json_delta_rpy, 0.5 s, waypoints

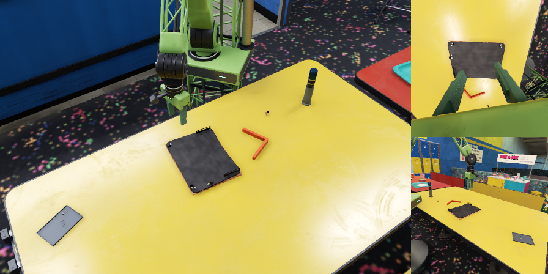R 686 122 1036, 2 -1 -100, -47 -88 0, 60. Base. Camera 1548 570 1971, -63 -25 -73, -34 94 -3

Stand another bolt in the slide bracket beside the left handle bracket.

{"arm": {"position": {"x": 0.2, "y": 0.1, "z": -0.2}, "rotation": {"roll": 0.0, "pitch": 0.1, "yaw": 0.0}}, "base": {"forward": 108.7, "left": -86.1, "turn_left": 0.0}}
